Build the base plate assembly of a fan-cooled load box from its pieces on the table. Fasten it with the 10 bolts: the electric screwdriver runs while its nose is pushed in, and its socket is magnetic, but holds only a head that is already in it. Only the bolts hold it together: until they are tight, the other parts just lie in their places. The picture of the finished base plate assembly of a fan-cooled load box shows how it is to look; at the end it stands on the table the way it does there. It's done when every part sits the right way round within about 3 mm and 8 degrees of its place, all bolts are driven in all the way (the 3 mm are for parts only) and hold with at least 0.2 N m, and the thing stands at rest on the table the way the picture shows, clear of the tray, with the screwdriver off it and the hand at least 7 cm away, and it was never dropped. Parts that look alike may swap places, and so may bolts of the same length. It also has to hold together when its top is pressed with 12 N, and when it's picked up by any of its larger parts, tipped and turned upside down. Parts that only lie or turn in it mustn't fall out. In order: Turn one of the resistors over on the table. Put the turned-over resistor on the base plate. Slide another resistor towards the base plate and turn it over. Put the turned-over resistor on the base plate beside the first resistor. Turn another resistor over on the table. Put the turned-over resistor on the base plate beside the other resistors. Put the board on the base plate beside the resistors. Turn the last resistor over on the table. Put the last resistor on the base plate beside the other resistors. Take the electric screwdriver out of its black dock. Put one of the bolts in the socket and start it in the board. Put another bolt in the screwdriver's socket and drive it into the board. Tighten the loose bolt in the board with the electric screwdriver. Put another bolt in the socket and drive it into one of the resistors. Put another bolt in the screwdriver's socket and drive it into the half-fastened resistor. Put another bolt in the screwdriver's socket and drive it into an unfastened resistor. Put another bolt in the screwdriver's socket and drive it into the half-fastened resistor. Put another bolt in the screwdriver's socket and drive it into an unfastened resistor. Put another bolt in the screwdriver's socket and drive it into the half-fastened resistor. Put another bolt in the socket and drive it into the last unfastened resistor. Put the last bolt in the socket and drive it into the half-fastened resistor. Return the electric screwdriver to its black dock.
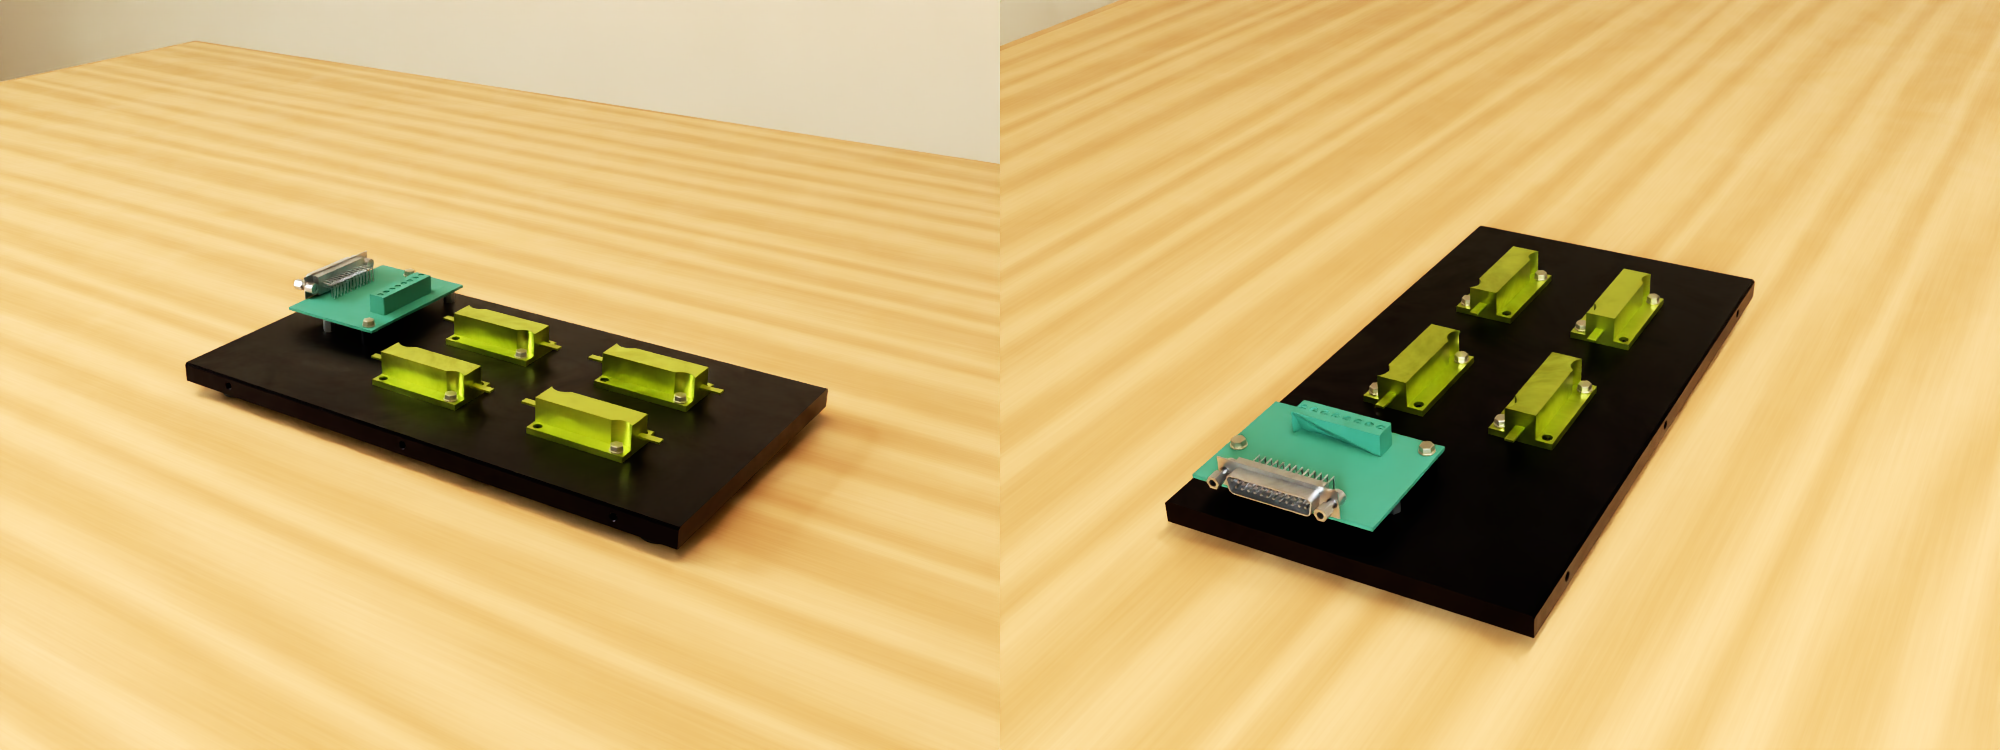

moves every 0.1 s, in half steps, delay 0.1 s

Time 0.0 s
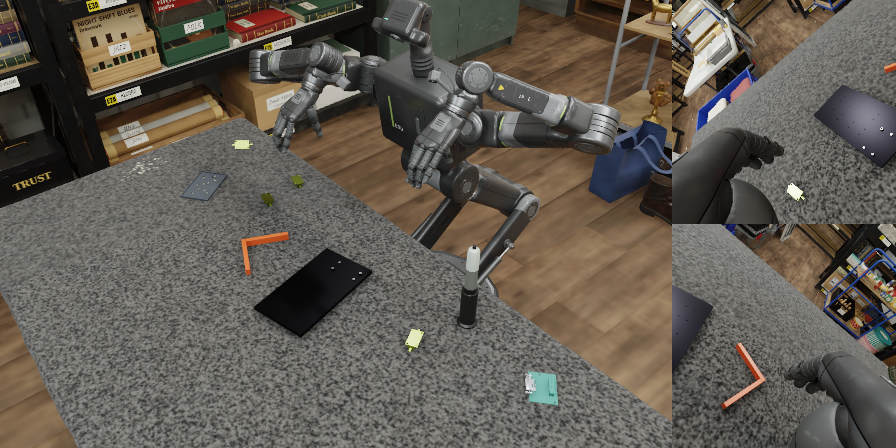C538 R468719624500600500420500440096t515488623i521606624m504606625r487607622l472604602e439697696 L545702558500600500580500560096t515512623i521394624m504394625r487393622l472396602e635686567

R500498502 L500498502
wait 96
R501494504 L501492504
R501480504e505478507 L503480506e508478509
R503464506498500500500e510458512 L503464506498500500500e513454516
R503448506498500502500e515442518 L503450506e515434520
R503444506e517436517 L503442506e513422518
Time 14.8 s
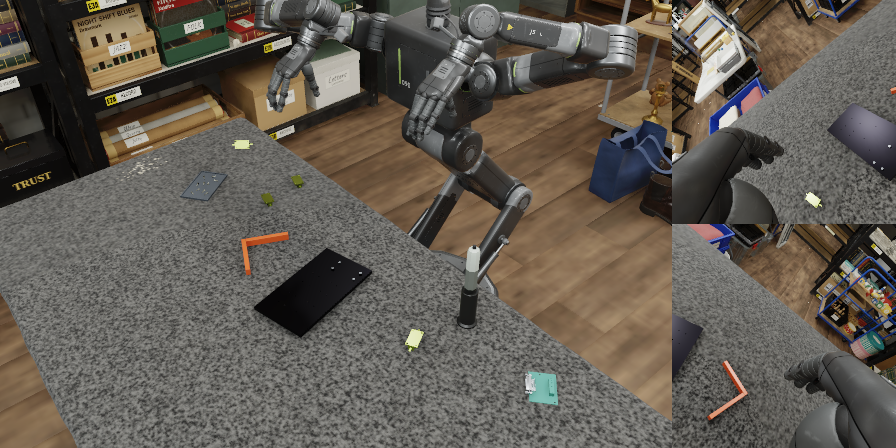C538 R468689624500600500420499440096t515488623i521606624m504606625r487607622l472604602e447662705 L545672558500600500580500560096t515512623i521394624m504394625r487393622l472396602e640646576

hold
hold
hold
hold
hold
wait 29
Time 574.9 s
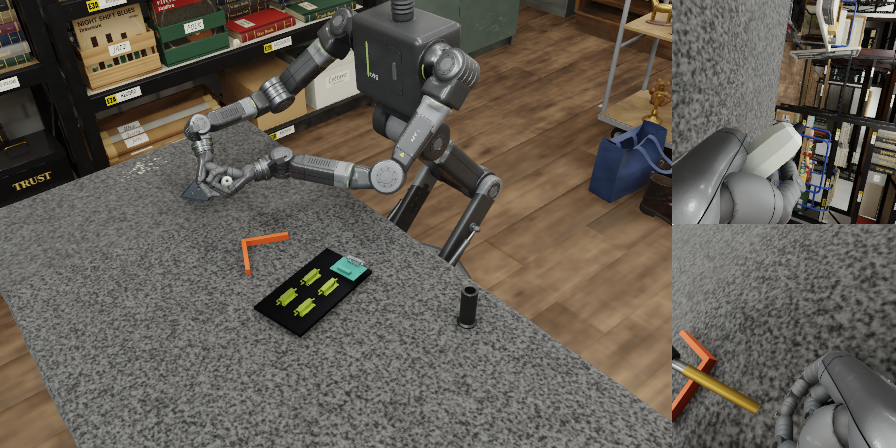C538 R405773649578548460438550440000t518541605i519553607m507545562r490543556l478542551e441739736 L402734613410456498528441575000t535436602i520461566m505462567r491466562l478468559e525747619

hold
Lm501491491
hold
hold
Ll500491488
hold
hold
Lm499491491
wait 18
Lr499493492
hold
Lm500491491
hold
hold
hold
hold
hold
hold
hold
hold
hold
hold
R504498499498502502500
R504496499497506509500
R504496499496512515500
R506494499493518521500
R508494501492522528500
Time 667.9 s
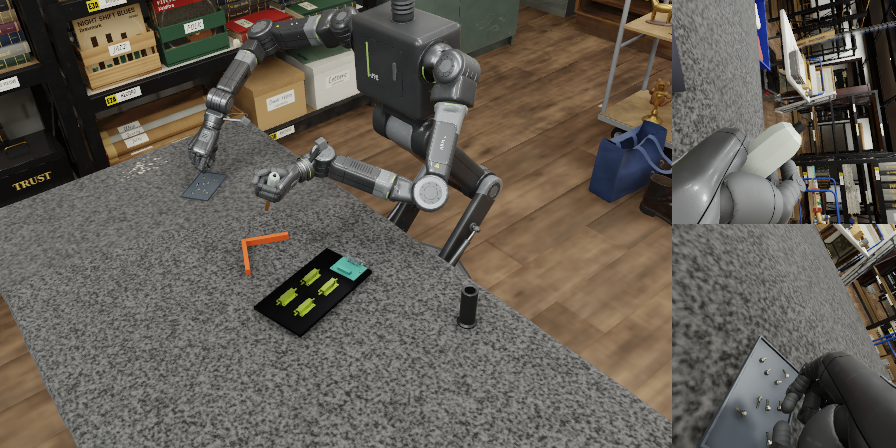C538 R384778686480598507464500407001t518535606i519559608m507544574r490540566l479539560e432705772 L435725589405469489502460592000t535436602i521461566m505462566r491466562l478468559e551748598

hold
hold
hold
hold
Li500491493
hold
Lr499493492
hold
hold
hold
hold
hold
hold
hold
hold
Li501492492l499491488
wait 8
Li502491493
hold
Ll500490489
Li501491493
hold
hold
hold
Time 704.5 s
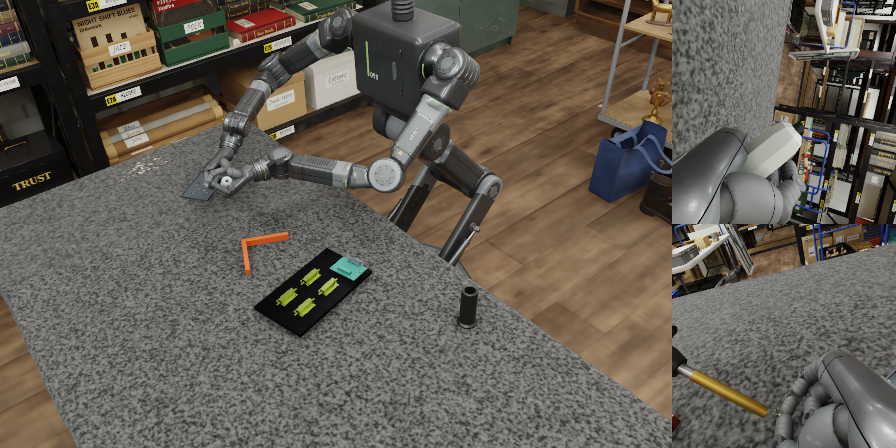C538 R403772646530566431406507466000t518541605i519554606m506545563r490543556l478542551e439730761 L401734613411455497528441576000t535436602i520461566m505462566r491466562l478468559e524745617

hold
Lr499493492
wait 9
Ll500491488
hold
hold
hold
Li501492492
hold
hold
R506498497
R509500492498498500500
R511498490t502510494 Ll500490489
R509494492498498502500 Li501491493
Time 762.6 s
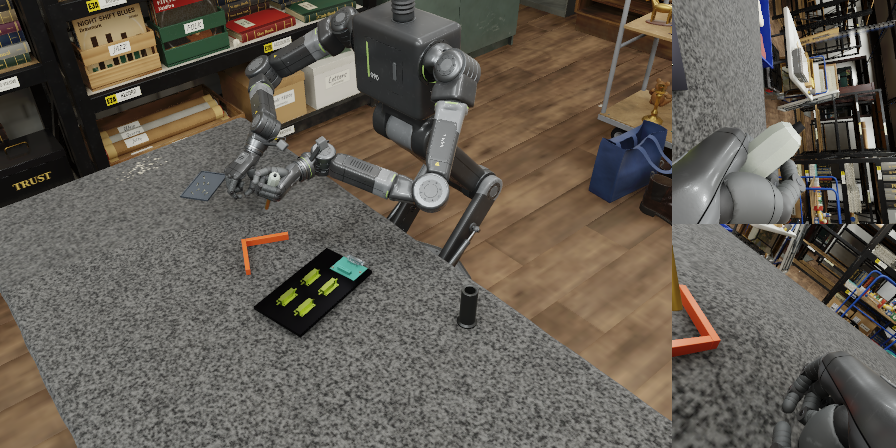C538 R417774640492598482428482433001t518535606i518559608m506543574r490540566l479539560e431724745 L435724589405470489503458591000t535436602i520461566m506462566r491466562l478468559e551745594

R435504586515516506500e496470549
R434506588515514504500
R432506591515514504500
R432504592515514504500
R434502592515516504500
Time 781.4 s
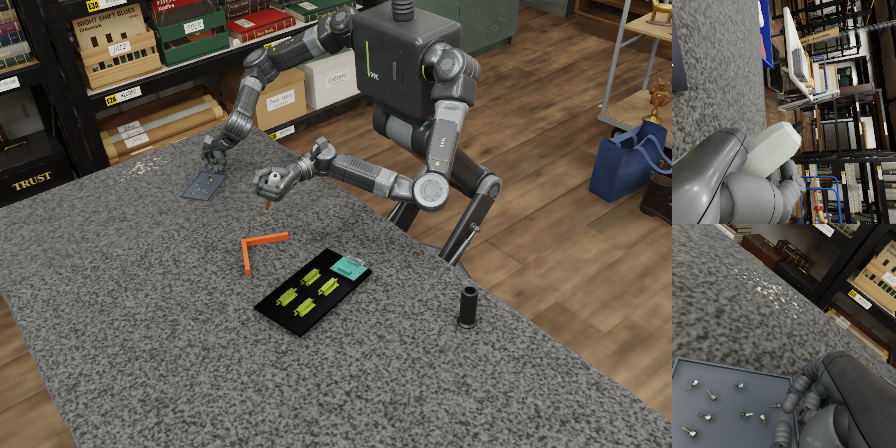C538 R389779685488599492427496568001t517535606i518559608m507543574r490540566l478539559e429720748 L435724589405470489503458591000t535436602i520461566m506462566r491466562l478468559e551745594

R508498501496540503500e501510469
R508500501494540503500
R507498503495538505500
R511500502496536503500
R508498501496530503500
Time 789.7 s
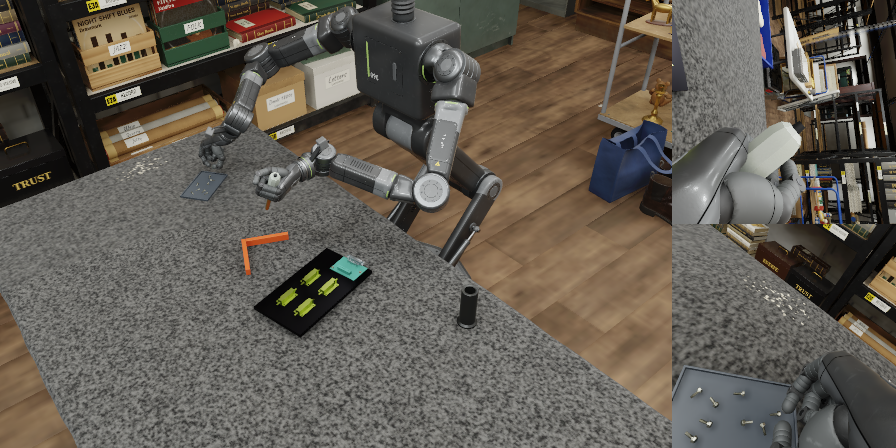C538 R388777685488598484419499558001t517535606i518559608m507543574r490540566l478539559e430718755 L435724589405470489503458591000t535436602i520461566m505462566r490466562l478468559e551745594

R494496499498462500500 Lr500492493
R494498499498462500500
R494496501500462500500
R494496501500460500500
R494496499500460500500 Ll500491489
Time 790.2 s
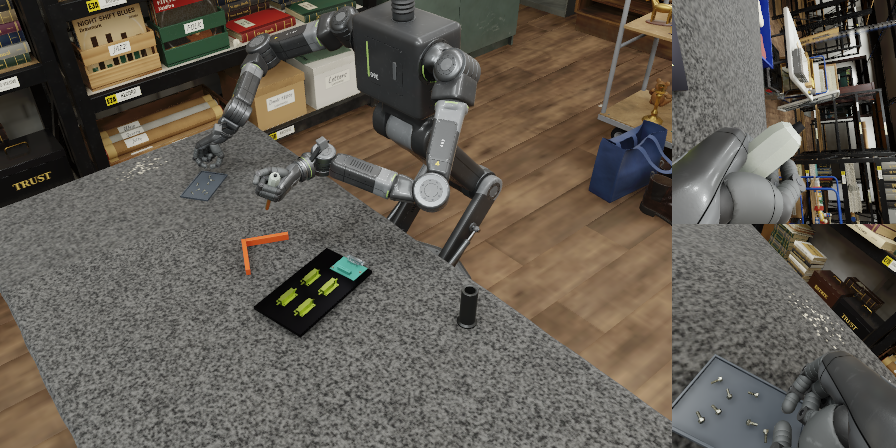C538 R386777685494598481404500527001t517535606i518559608m507543574r490540566l478539559e431713763 L435724589405470489503458591000t535436602i520461566m505462566r491466562l477468559e551745594

R494496499498462500500
R492496499498462500500
R492498499498462500500
R492498499500464502500e500480514 Lr499493493
R494500499500468502500
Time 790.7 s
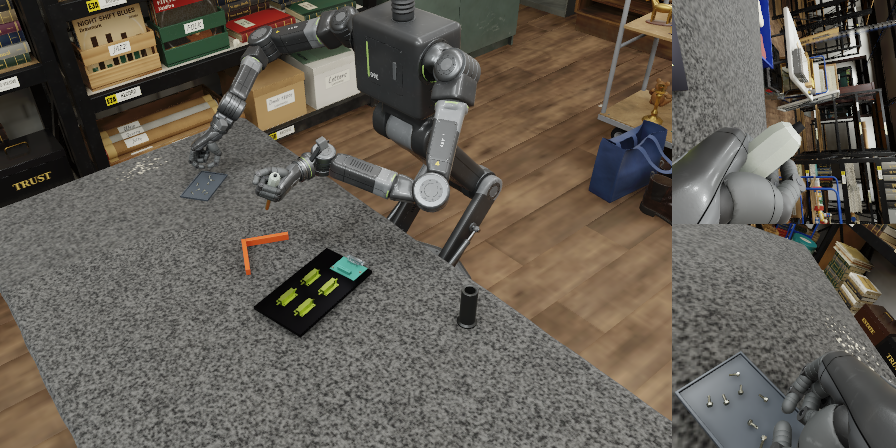C538 R384777684502598480400500493001t517535606i518559608m507543574r490540566l478539559e432709769 L435724589405470489503458591000t535436602i520461566m505462566r491466562l478468559e551745594

R498508500500478500500
R502516502
R504512499
R504504499 Lr499492493
hold
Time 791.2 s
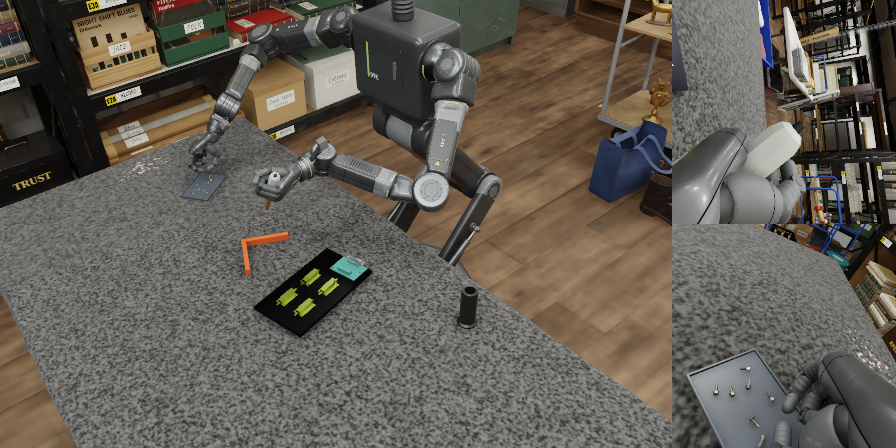C538 R383779684505598480403500477001t517535606i518559608m507543574r490540566l478539559e432708770 L435724589405470489503458591000t535436602i520461566m505462566r491466562l478468559e551745594

hold
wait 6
R502498500500498500500
hold
R502496500
hold
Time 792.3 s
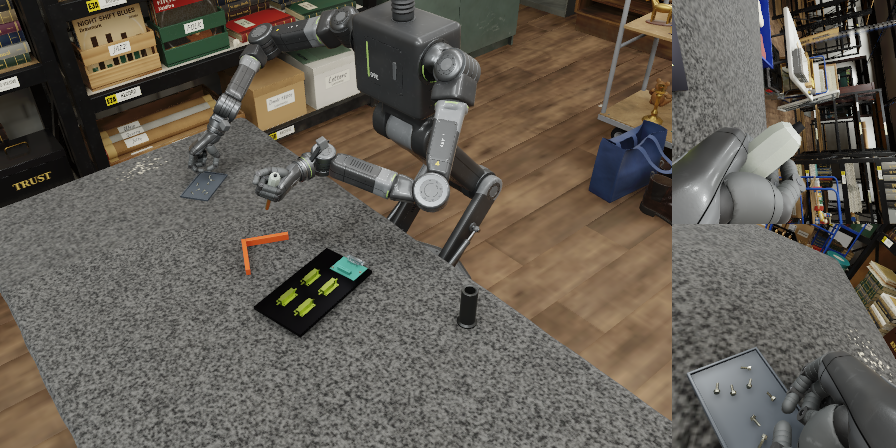C538 R383780685505598480403500476001t517535606i518559608m507543574r490540566l478539559e432708770 L435724589405470489503458591000t535436602i520461566m505462566r491466562l478468559e551745594

Lr498492494
hold
hold
hold
hold
Lr499492493
hold
Lr500492493
hold
hold
hold
hold
hold
Ll501490489
Li501491494
hold
Lr499493493l500491489
Li501491493
hold
Ll499491489
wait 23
Li500491492
hold
hold
hold
hold
Ll500491488
hold
Li501491493
hold
hold
hold
hold
hold
hold
hold
hold
Li502491493
R504500497 Ll500491489
R505506493500496502500
R506516487500490502500
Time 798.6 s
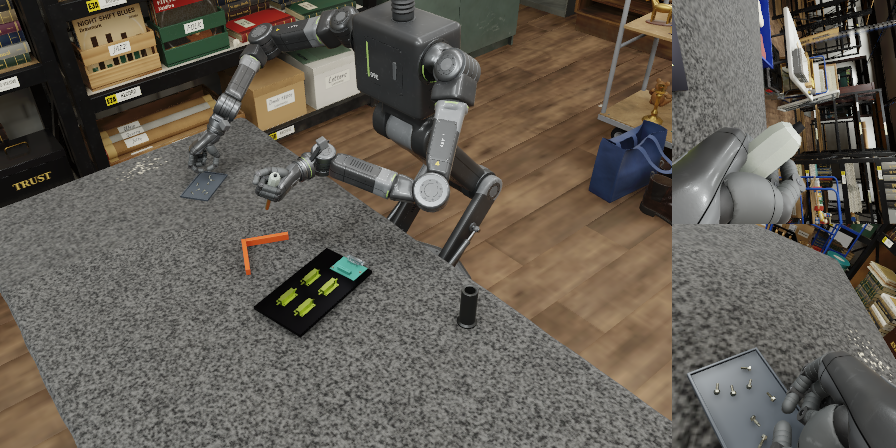C538 R383780684505598480403500476001t517535606i518559608m507543574r490540566l478539559e432708770 L435724589405470489503458591000t535436602i521461566m506462566r491466562l478468559e551745594

R505526481500486500500
R505528479500486500500
R503526483498490500500 Li500491493
R503518491498494500500
R502512498
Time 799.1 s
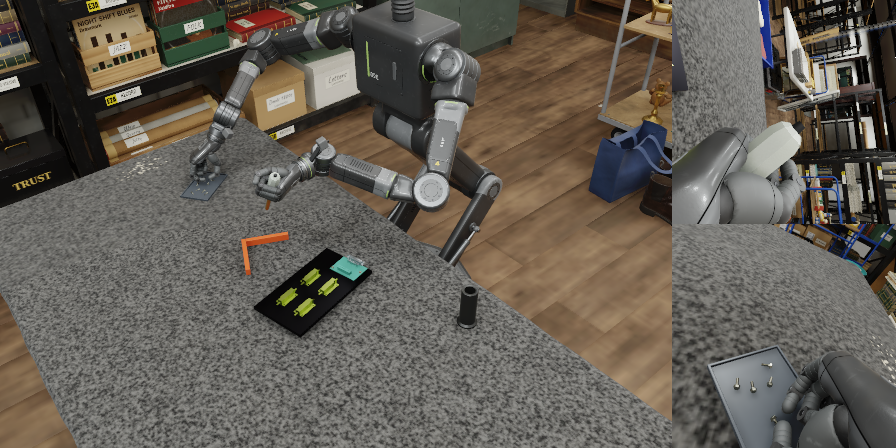C538 R384786680507598481406500467001t517535606i518559608m507543574r490540566l478539559e432711767 L435724589405470489503458591000t535436602i521461566m506462566r491466562l478468559e551745594

R502508500
R502510500
R502510498
R502510500t500499501
R502512500i500501501
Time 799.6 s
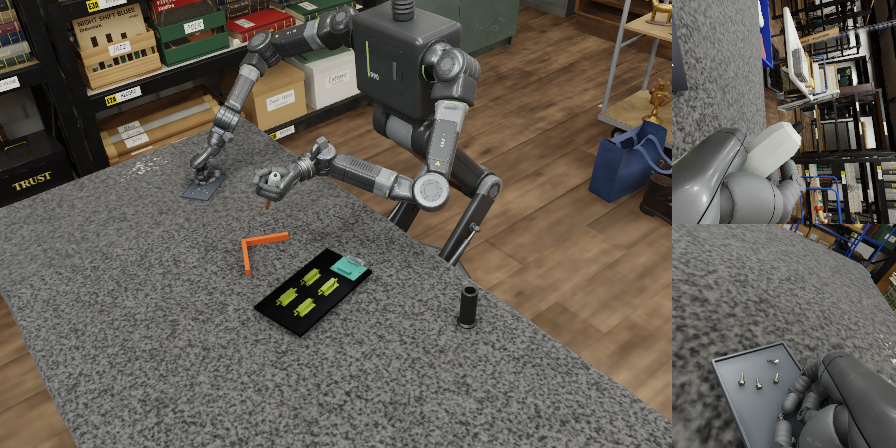C538 R383789680507598480406499466000t518536605i518558607m507543574r490540566l478539559e432713766 L435724589405470489503458591000t535436602i520461566m506462566r491466562l478468559e551745594

R502512502502500500500t500503501i500497501
Lr499492494
Ri500496501
Rt499502501i500496501
R504510501t500497501i500501501 Ll499491489
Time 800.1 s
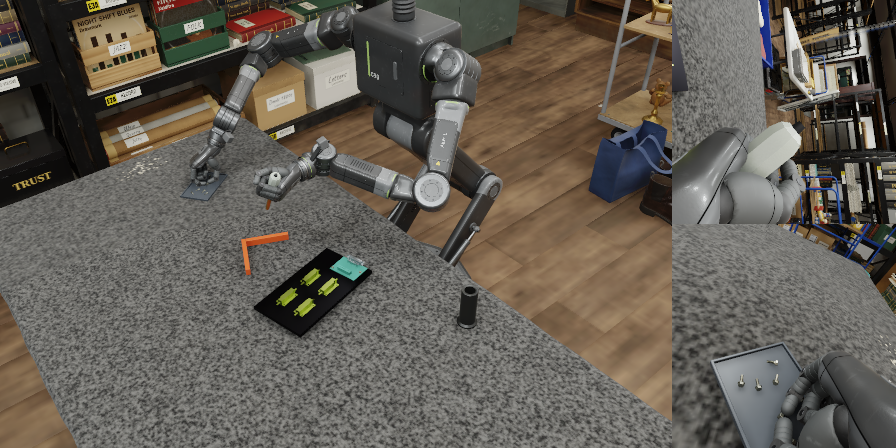C538 R383789680506598480406499466000t518538605i519556607m507543574r490540566l478539559e432713765 L435724589405470489503458591000t535436602i520461566m506462566r491466562l478468559e551745594

R505506503t500502499i500498499m500500499r500500499 Li501491493
R507502503t501507496i501494496m500500497r500500497l501500498
R507494503t501512494i502488494
R504488501i502490495m500500497r500500497l501501497
R502480502i502489494m500500497r500500497
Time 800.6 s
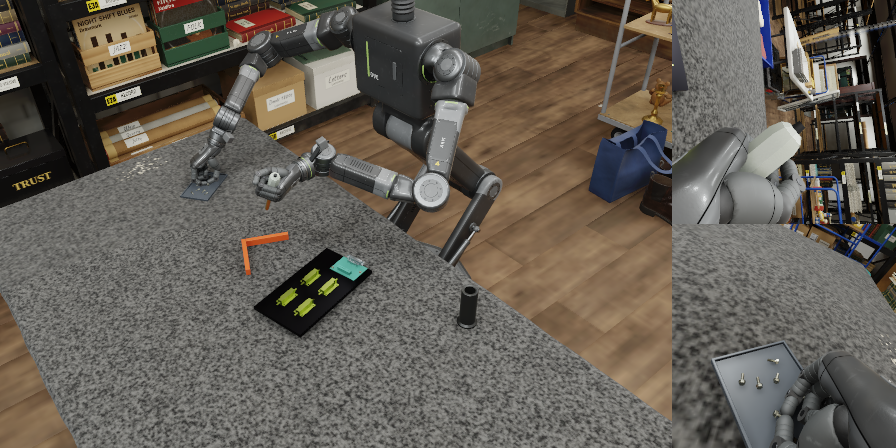C538 R384789680507598481406500466000t518540604i519553606m507543572r490540564l479539558e432713766 L435724589405470489503458591000t535436602i520461566m505462566r490466562l477468559e551745594

R502476502t501511494m500500497l500500498 Ll500491489
R504472501m500500497r500500497l500500498 Lr499493493
R504472499m500500497l500500498
R502468498m500500497r500501497l500501498
R500472500m500500497r500501497l500501498
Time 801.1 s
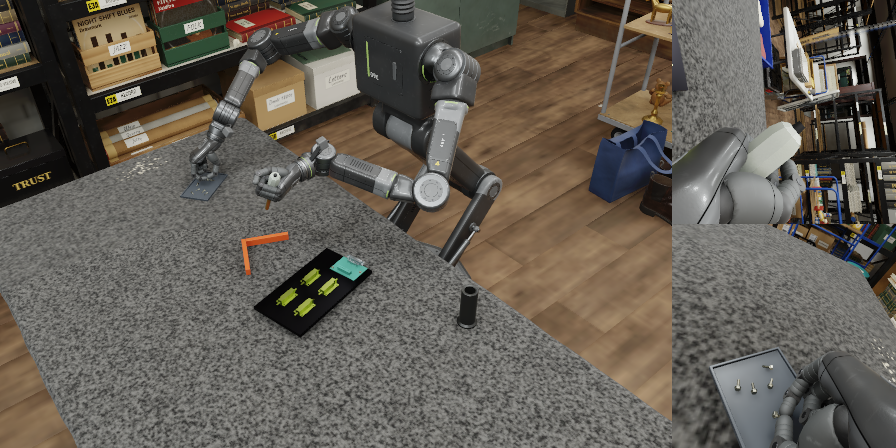C538 R384784680507598481406500466000t518540605i520553607m507543567r490540560l479540554e432710767 L435724589405470489503458591000t535436602i520461566m506462566r490466562l478468559e551745594

R502480502m500500497l500501498
Rm500501498r500501498l500501498
hold
Rm500501499r500501499
Rm500501499r499502499
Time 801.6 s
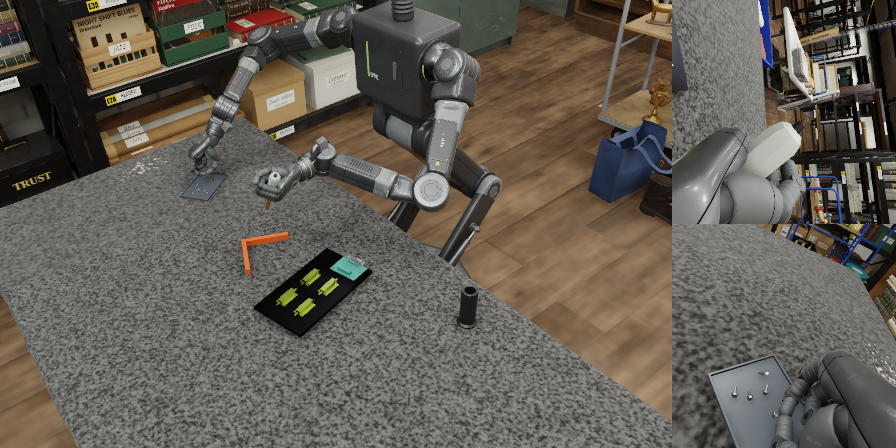C538 R384780680507598481406500466000t518540605i520553607m507544563r490542556l478542551e432709768 L435724589405470489503458591000t535436602i520461566m506462566r490466562l478468559e551745594

R502498498
hold
R502498500
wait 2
R502490500
R504482499
R509478490497498492500 Lm499490493
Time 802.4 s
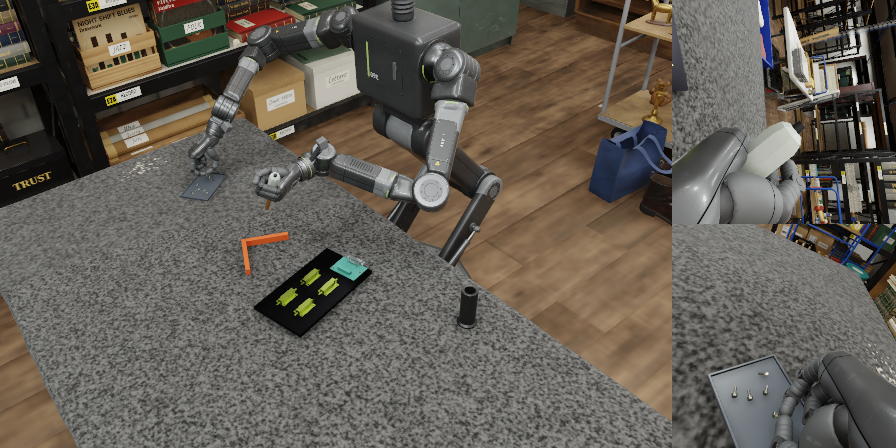C538 R384780680507598481406500466000t518540605i520553607m507545563r490543556l478542551e432709768 L435724589405470489503458591000t535436602i520461566m506462566r490466562l478468559e551745594

R515482479491496483500t502511493 Ll500490489
R521486466487494474500e489490486
R526490459485492468500 Lr500492493
R527492457485492468500
R527494457485492468500
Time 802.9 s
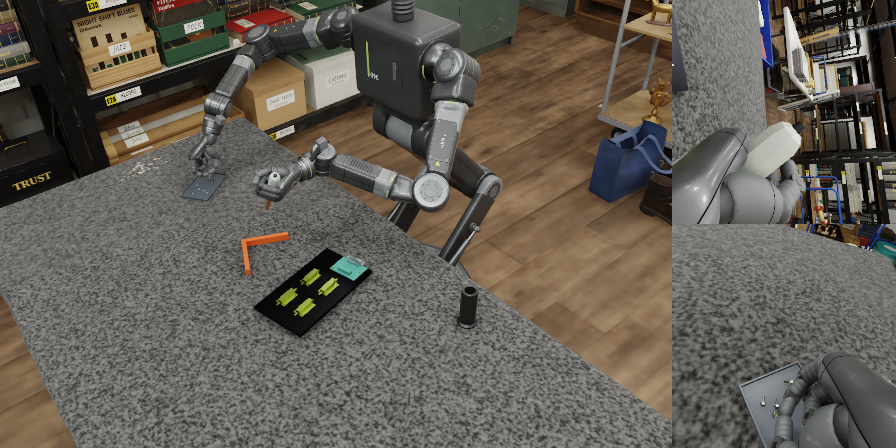C538 R389777673527592473409515461000t518540605i520553607m507545563r490543556l478542551e430707766 L435724589405470489503458591000t535436602i520461566m505462566r491466562l478468559e551745594

R527494457484492466500 L495498505502502500500m500491493
R525494457484492466500 L484500511505504503500
R527494455484494466500 L461506523509506507500
R531494452484494466500 L439512535516510510500e450502529
R531494456484492466500 L421512548520514513500l500491489
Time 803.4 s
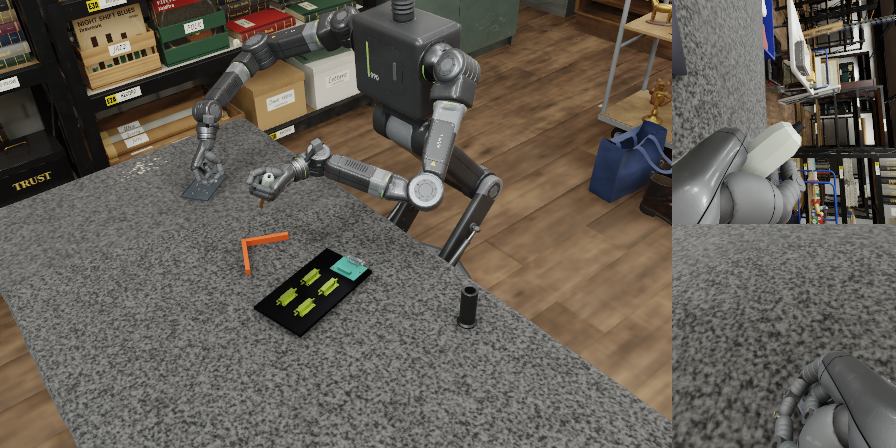C538 R396775661554576464419534452000t518540605i520553607m507545563r490543556l478542551e428711758 L429725592406467491507454589000t535436602i520461566m505462566r491466562l478468559e548746596

R532496458484492466500 L408512556523518514500
R530496462486492468500 L404514559523518514500r499493493e424494555
R526494463487494470500 L407518560522516512500
R521496470490494475500 L428522557518512509500
R515498479493496485500 L461524547
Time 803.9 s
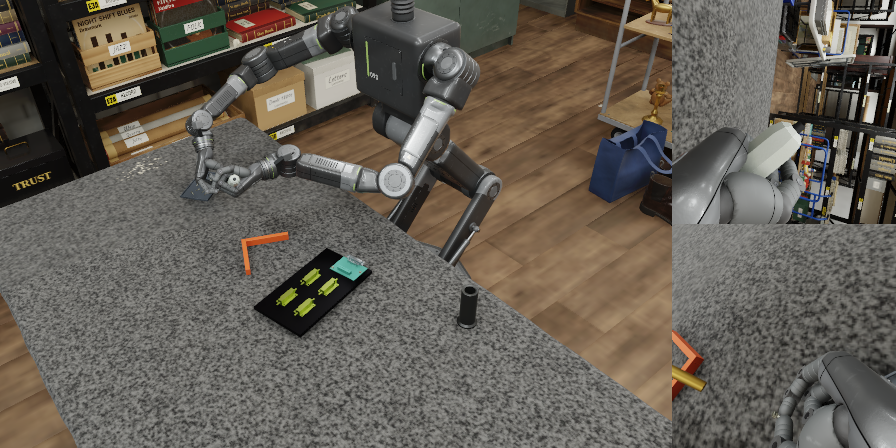C538 R404774651575553460435548442000t518540605i520553607m507545563r490543556l478542551e429718748 L406730607410456497526441577000t535436602i520461566m505462566r491466562l478468559e530745609

R511498490497498492500 L486520535
L495514521500502500500
R502496500 L500506510r499492493
hold
L502498500502500498500
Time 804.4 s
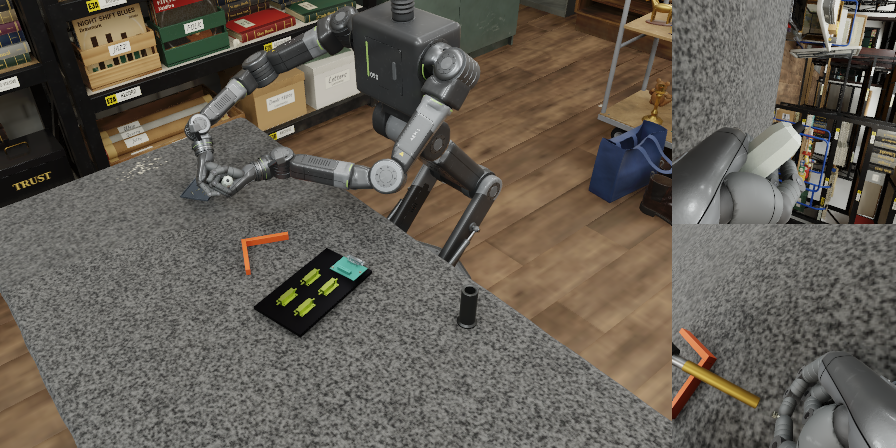C538 R405773649578548460438551440000t518540605i520553607m507545563r490543556l478542551e429720744 L402734613411455498529440575000t535436602i520461566m505462566r491466562l478468559e525746617

hold
R504498499
hold
Ll499491489
hold
hold
hold
Lm500491492
Lr498492494l500491489
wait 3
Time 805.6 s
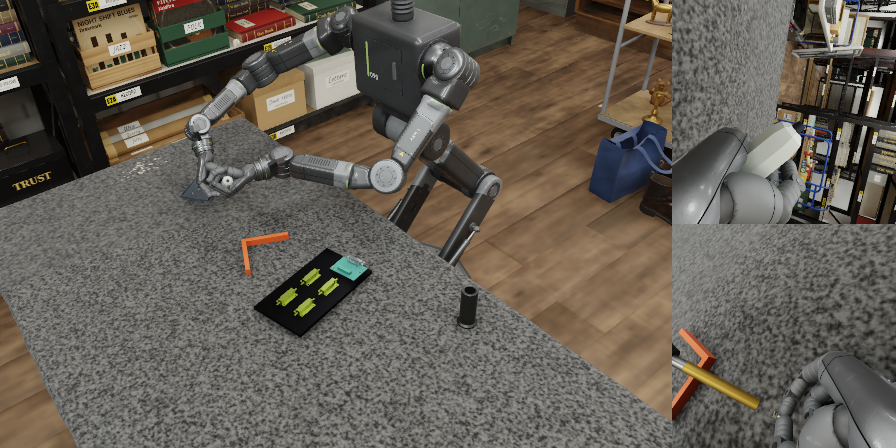C538 R405774649578548460438551440000t518540605i520553607m507545563r490543556l478542551e429720744 L402734613410456498528440575000t535436602i520461566m506462566r490466562l478468559e525746617

hold
Lm500491493r499493493
hold
Lr500492493
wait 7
Lm500490493
hold
hold
hold
hold
hold
Li502491493
hold
hold
Li501491493
hold
hold
hold
Li500491493
hold
Lr498492494
hold
hold
R502496500500502502500
R502498500499506506500
R504496499496510513500 Lm499491493r499493493
R504494499493516521500e503488542
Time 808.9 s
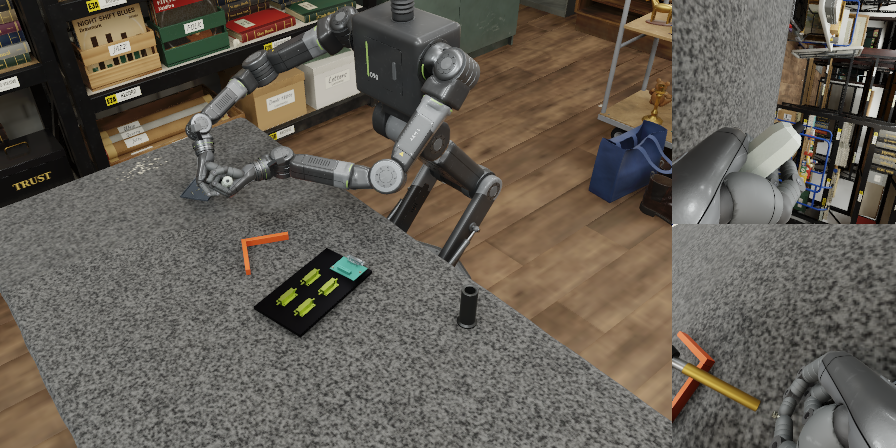C538 R405774649576550458435549441000t518540605i520553607m507545563r490543556l478542551e429720745 L402734613410456498528440575000t535436602i520461566m506462566r490466562l478468559e525746617

R506492497492522526500 Lr500493493
R506490497491526530500
R507492495491524530500 Ll500491488
R505490495492522528500
R505492495492522526500 Li501491493
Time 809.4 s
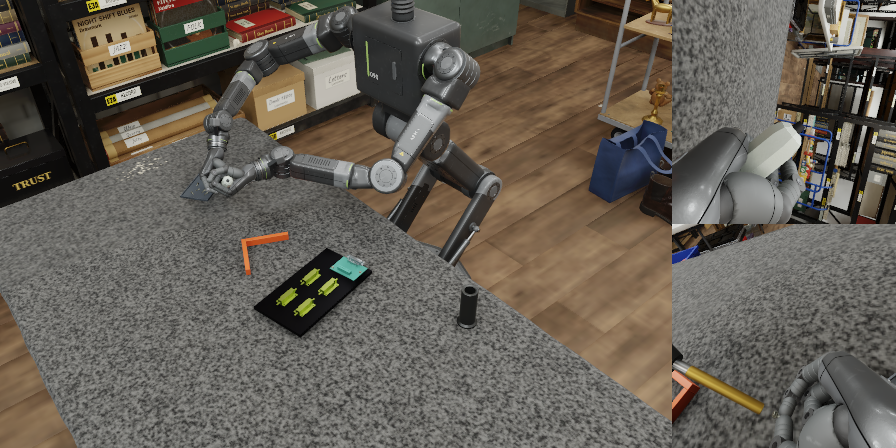C538 R405773648553562442416527453000t518540605i520553607m507545563r490543556l478542551e430716756 L402734613410455498528440575000t535436602i520461566m505462566r491466562l478468559e525745617

R508492497492520524500e516518522
R508494497491518522500
R504494497495514517500
R502496498496510513500 Lm500490493
hold
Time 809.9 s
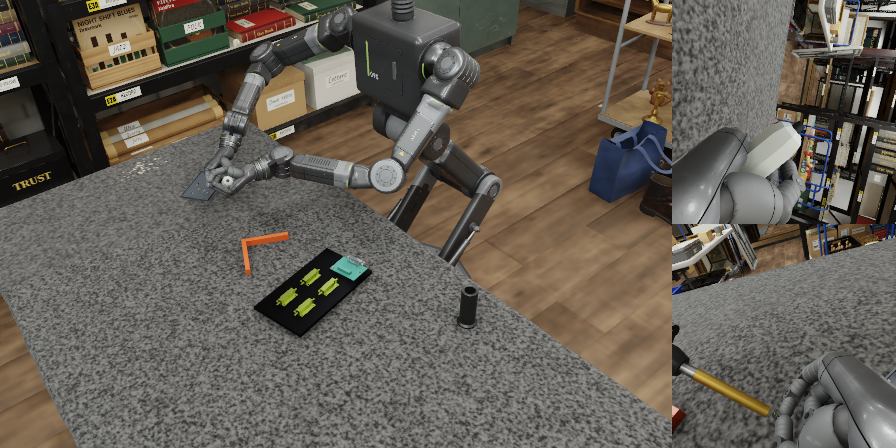C538 R405772646532565431407508465000t518540605i520552607m507545563r490543556l478542551e434720761 L402734613410455498528440575000t535436602i520461566m505462566r491466562l478468558e525745617

R502498500
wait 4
Lr499492494
Ll500490489
hold
Rt503511494
hold
hold
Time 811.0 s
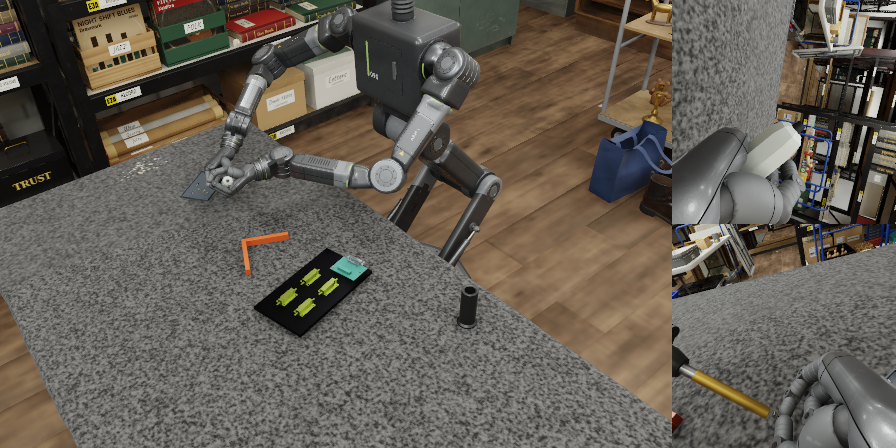C538 R404772646530566431406507466000t518540605i520552607m507545563r490543556l478542551e435722762 L402734613410456498528440575000t535436602i520461566m505462566r491466562l478468559e525745617

Rt502511493
Lm500491493
Ll500491489
hold
hold
hold
hold
hold
hold
hold
Lr499493493l499491489
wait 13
Li502491493r499492494l500490489
hold
hold
Li501491493
hold
hold
hold
Li500491493
R504498497
R505496495 Ll500491490
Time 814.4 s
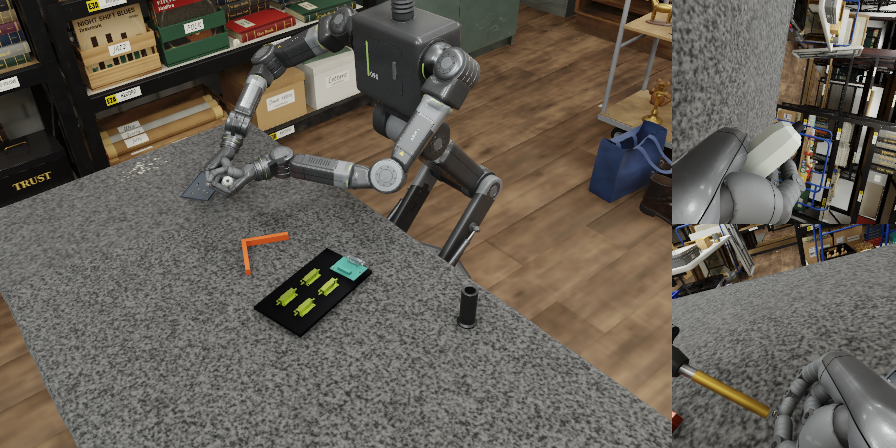C538 R404772646530566431406507466000t519540605i520553607m507545563r490543556l478542551e435722762 L402734613410456498528440575000t535436602i520461566m506462566r491466562l478468559e525745617

R507496493
R507494493
R507494493
R507492493 L502496500500500500500
R507490491
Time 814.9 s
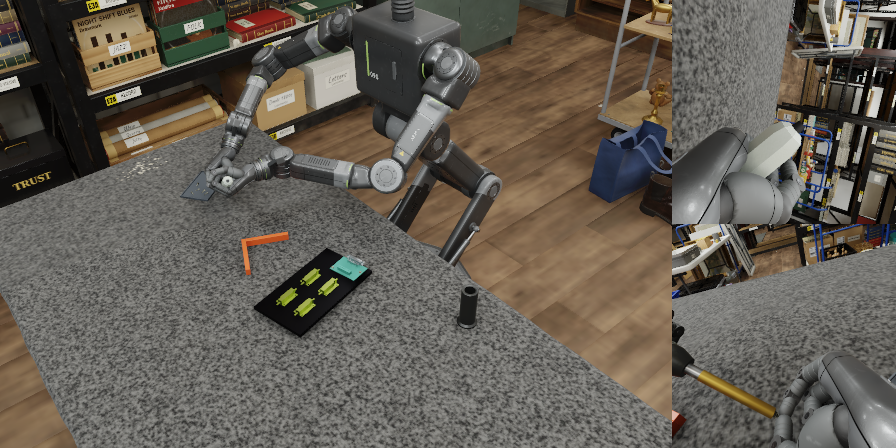C538 R405772645530566431406507466000t518540605i520553607m507545563r490543556l478542551e435723761 L402734613410456498528440575000t535436602i520461566m506462566r490466562l478467559e525745617

R508488488
R508486487 L503498504r499493493l499491489
R508486487
R508486487
R508488488t503511493
